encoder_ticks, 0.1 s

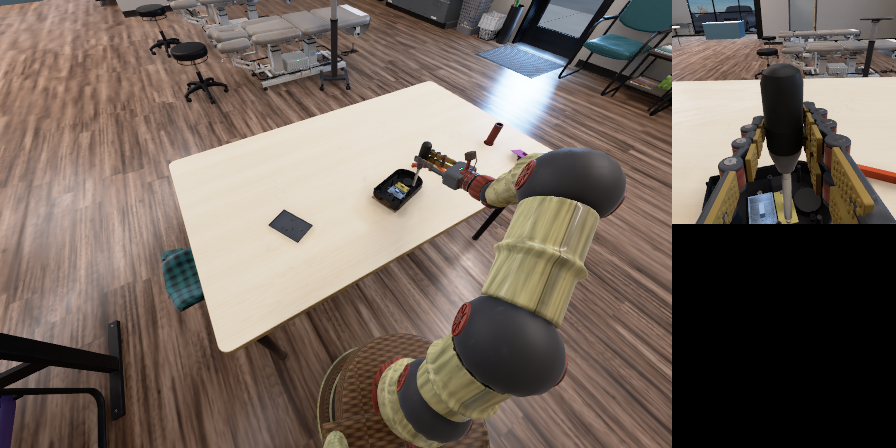R joints 38 16 40 84 104 66 39, 726 -236 210, 89 43 -17, 44 -90 0, 36. Torso joints 71. Base. Camera 50 178 794, 58 -8 -81, -13 -99 0
2486,2229,2502,3000,3230,2802,2495,36,71,0,0,2048

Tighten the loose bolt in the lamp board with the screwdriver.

2484,2230,2502,3000,3233,2801,2494,0,71,0,0,2048
